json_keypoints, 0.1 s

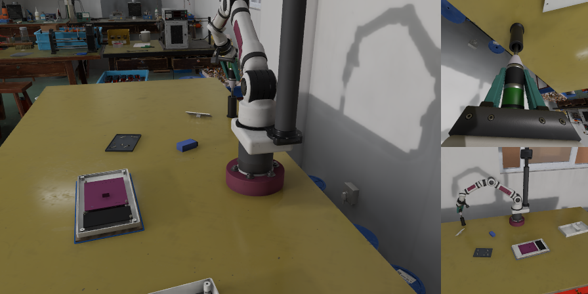R -84 -580 933, -37 -33 -87, 68 -74 0, 37. Camera 314 918 1303, -20 -89 -41, -97 22 0
{"arm": {"points": [-40.4, -539.6, 1037.3, -103.7, -558.8, 933.2, -65.1, -600.7, 933.1]}}

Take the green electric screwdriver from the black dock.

{"arm": {"points": [-40.3, -539.6, 1081.3, -91.1, -572.4, 977.2, -77.6, -587.2, 977.1]}}
